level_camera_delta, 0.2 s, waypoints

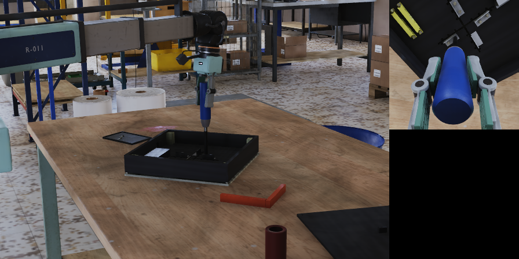R 19 388 1856, -11 99 -8, -61 0 79, 31. Base. Camera 583, -1 25 97, 100 2 0

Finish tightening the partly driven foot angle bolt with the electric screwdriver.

R506491497500500500490
